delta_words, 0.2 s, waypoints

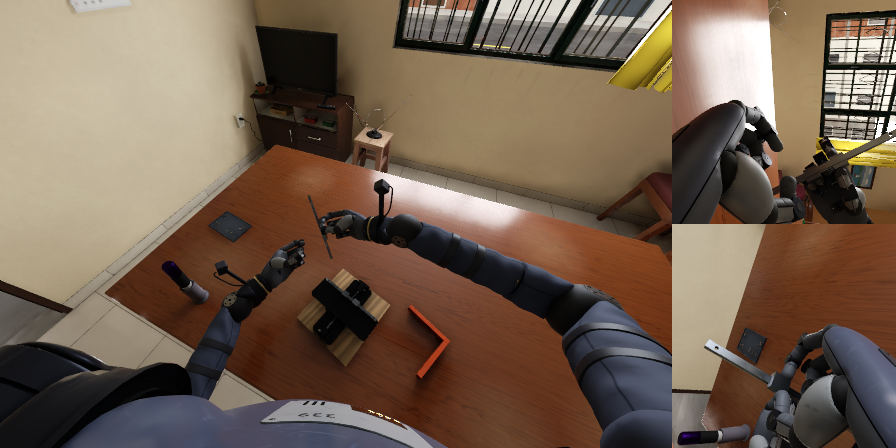R -46 455 371, -97 23 -12, 0 46 89, 4, tips 18 34 106, 20 61 107, 6 45 62, -10 43 56, -22 42 51. L -83 504 344, 87 -43 24, 3 -45 -89, 15, tips 17 -25 106, 17 -68 108, 6 -43 74, -10 -40 66, -21 -39 59. Base. Head 9 50. Camera 698, 0 77 64, 100 0 0

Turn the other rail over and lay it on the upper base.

R left 28 near 3 tipaway 0 close 3t502511495i501488492m500500500r500500500l500500500 L left 27 near 5 tipaway 0 open 1t500500500i500501500m500500500r500500500l500500500 B472499547 E500500
